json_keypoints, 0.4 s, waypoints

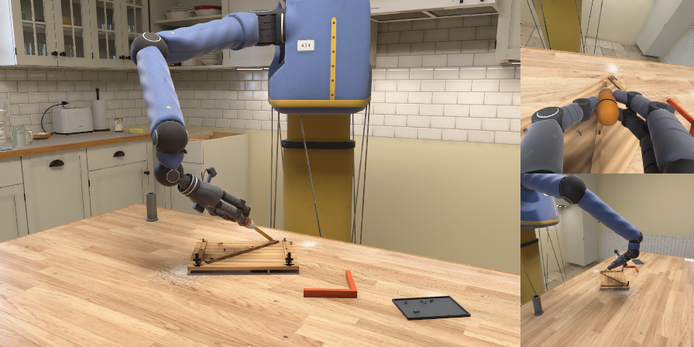R 705 -227 133, -52 61 -60, 62 75 23, 18, tips 0 -25 175, 15 18 177, -15 14 176. Base. Camera 2032 17 523, -97 -13 -19, -13 99 0
{"arm": {"points": [767.8, -300.1, 205.2, 693.5, -241.5, 129.0, 717.1, -212.7, 137.8], "thumb": [0.0, -24.9, 174.8], "index": [15.2, 17.8, 176.7], "middle": [-15.2, 14.0, 176.0]}, "base": [0.0, 0.0, 0.000]}

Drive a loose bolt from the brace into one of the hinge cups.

{"arm": {"points": [767.6, -300.1, 205.4, 697.6, -235.9, 131.0, 712.3, -218.0, 136.5], "thumb": [0.0, -5.2, 167.3], "index": [15.2, -2.1, 167.9], "middle": [-15.2, 2.1, 170.9]}}
